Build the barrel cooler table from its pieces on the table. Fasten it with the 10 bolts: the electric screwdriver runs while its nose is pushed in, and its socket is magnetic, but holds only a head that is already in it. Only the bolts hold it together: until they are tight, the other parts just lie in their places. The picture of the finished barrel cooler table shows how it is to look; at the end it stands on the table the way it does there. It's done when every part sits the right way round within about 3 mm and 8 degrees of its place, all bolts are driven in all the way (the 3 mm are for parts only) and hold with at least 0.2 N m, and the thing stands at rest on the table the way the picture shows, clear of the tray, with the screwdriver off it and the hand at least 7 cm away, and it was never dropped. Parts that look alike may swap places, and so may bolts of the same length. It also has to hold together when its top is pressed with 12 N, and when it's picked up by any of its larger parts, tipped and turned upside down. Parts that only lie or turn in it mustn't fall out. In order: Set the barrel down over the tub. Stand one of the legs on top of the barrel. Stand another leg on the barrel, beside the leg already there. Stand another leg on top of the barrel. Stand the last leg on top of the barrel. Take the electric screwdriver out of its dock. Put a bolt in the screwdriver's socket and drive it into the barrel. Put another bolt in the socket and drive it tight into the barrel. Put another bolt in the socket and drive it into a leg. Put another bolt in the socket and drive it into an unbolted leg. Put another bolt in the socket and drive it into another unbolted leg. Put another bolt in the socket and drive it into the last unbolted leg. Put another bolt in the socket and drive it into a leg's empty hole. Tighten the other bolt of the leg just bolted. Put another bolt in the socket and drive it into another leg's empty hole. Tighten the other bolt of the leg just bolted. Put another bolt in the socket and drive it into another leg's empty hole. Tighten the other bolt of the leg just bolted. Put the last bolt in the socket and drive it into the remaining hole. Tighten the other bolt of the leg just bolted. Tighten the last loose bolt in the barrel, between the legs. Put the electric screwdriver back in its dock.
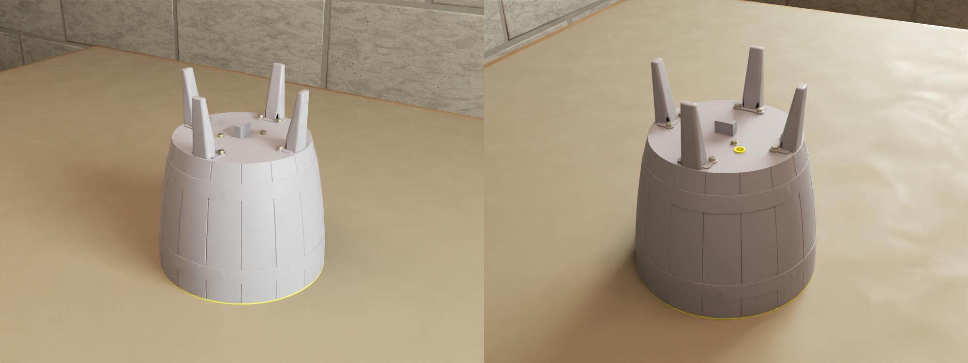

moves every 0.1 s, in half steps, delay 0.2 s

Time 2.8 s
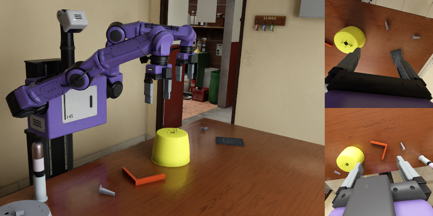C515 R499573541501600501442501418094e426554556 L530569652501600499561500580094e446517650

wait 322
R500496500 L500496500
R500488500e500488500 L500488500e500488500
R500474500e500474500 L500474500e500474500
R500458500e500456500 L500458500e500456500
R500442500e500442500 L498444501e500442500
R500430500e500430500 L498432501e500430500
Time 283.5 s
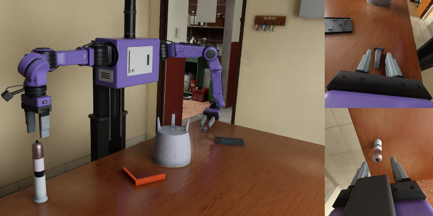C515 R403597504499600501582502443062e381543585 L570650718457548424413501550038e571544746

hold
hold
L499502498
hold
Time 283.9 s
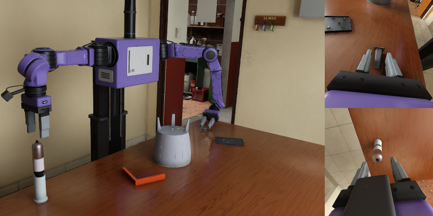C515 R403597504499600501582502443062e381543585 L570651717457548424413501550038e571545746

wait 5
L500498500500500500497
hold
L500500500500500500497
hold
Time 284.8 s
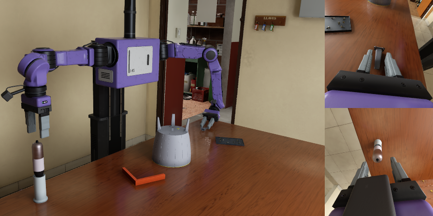C515 R403597504499600501582502443062e381543585 L570651717457548424413501550035e571545746

L500500500500500500497
hold
L500500500500500500497
hold
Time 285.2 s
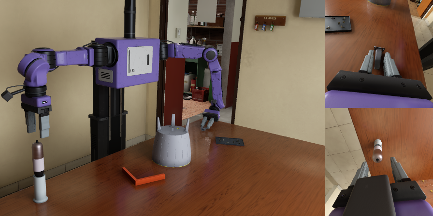C515 R403597504499600501582502443062e381543585 L570651717457548424413501550029e571545746

L500500500500500500497
hold
L501500502500500500497
hold
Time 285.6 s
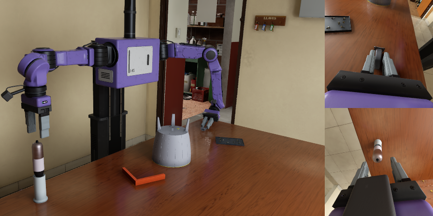C515 R403597504499600501582502443062e381543585 L570651717457548424413501550023e571545746

L500500500500500500497
hold
L500500500500500500497
hold
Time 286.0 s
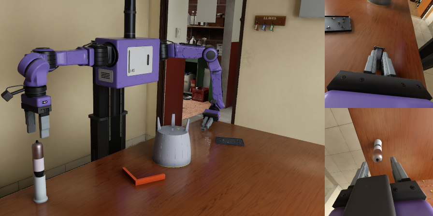C515 R403597504499600501582502443062e381543585 L570651717457548424413501550017e571545746

L500500500500500500497
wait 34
L500498500
L498480501500502500500
L498458501501504502500e500462492
L497438497499512502500
L494432493497524505500
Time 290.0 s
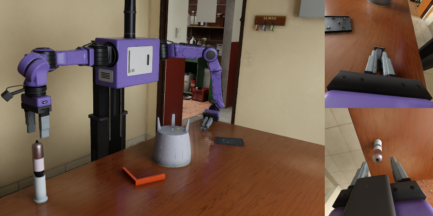C515 R403597504499600501582502443062e381543585 L570650717457548424413501550015e571544746

L491438490496536507500
L487448491494544510500
L487458491494548510500
L487462491494548510500e500500459
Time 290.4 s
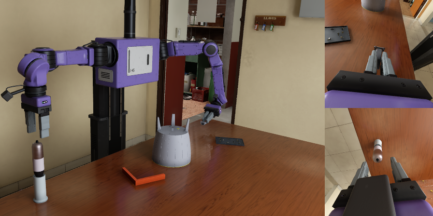C515 R402597504499600501582502443062e381543585 L569640716448547428419500558015e571536744

L489462490494550510500
L489460490494550510500
L489462490494550510500
L490462492494550510500
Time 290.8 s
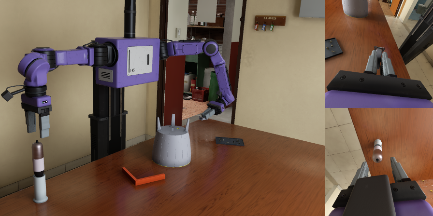C515 R403596504499600501582502443062e381543585 L567633714427541445439498580015e570535736

L492464494492550510500
L493464496492550510500
L492464494492550508500
L490464494494550508500
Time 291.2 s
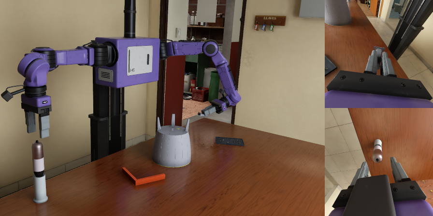C515 R403597504499600501582502443062e381543585 L566628712414536464460498592015e570536732

L492464492494550508500
L492464492492550508500e488500454
Re498504501 L493464489490548509500
L493466487490548509500
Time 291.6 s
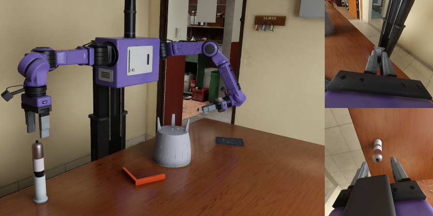C515 R403597504499600501582502443062e381543585 L565622711406531487487501599015e569536726

L494466485490548509500
L494468483490550509500
L493468481488550509500
L493470479487550507500
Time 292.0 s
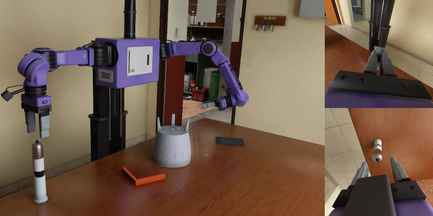C515 R403596504499600501582502443062e381543585 L563617708404526512514506599015e567535719

L495470481487548507500
L497470480487548507500
L499468480487548507500
L498470478486548508500
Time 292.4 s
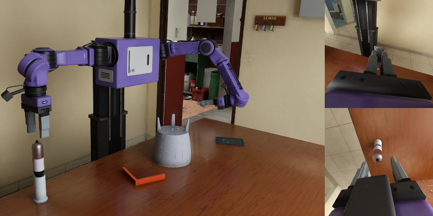C515 R403597504499600501582502443062e381543585 L562612705410524536540514591015e564534712

L496470476486548508500
L495472474486548508500
L494474470483548506500
L492474469481546507500
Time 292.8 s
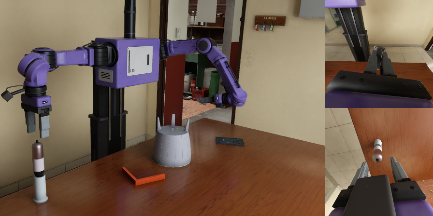C515 R403597504499600501582502443062e381543585 L561607701421524556561522576015e560531705

L493476465479546507500
L492476463479544507500
L492478461477544506500
L493480456475544507500
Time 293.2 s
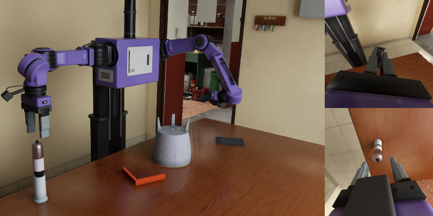C515 R403597504499600501582502443062e381543585 L559602695439529574579532552015e555525700

L490480455475544507500
L490482453473542507500
L488484447472540505500e492478502
L488486445470540506500
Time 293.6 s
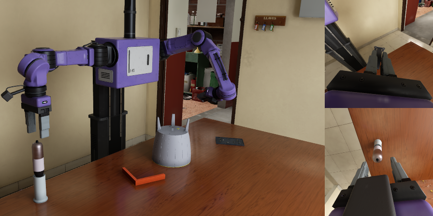C515 R403597504499600501582502443062e381543585 L558599689455536582587540530015e553522698

L486486439469538506500
L484486438465536507500
L480488433462534506500
L479492429460530506500
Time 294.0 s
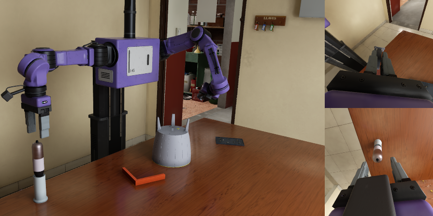C515 R403597504499600501582502443062e381543585 L555596681472548583589546503015e551518699

L476494424458528507500
L474494418456526507500e509500510
L469494411454522506500
L466494408454518506500
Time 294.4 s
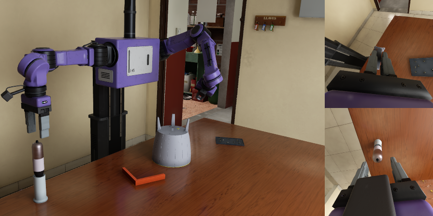C515 R402597504499600501582502443062e381543585 L552594670485564575586547478015e551516700

L463496404452512504500
L460498401450508505500e508510506
L459498399449502503500
L457500400449498503500
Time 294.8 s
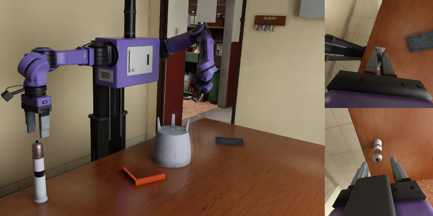C515 R403597504499600501582502443062e381543585 L545593654490582556580540455015e552516701

L457500398449492503500e507514502
L455502398449488503500
L455502398451484502500
L457504398451480502500
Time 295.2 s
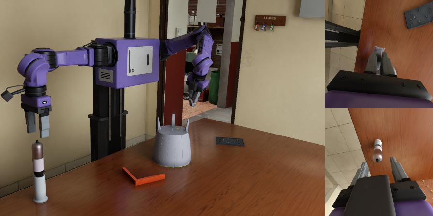C515 R403597504499600501582502443062e381543585 L540593640489593535580529447015e553518701

L455504400455476501500e500510492
L454506402457472501500
L454508409461466500500
L454508411463464499500
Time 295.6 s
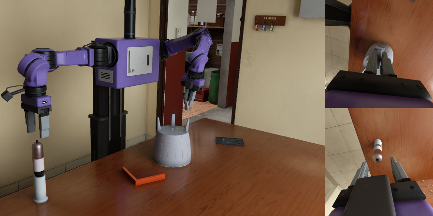C515 R403597504499600501582502443062e381544585 L533593624485599508584517449015e553519700

L456508412465460499500
L459506414465460499500e475494474
L461506415467460498500
L462506417467460498500
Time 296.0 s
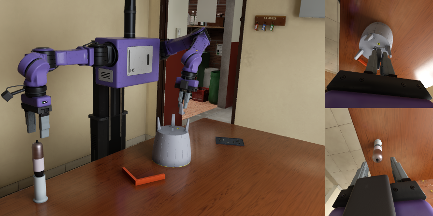C515 R403597504499600501582502443062e381543585 L524594608487598483594506465015e549519695

L463508423468462498500
L467514430471464499500e456492466
L476534446479472499500
L485556465485482500500
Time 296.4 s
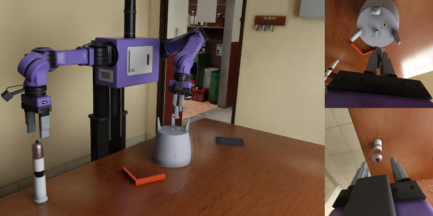C515 R403597504499600501582502443062e381543585 L519595597493594466598501483015e544518691

L494568483
L498568494
L501552502
L501532504
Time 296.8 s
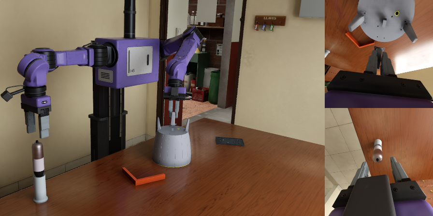C515 R402597504499600501582502443062e381543585 L515601589498590457600500494015e539520686

L501518502
L501510502
L500508500
L502508499
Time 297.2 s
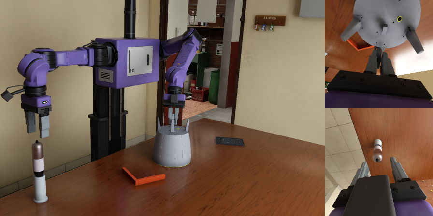C515 R402597504499600501582502443062e381543585 L515608589498590456600500495015e538522685

hold
hold
hold
hold
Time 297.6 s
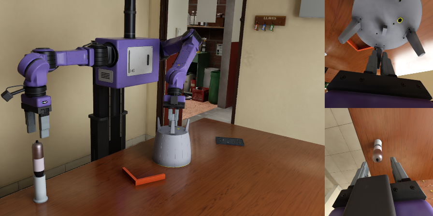C515 R402597504499600501582502443062e381543585 L516609589498590456600500495015e538523684

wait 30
L499500502
L499500504
L499502504
L501502504
L501504504499500498500
hold
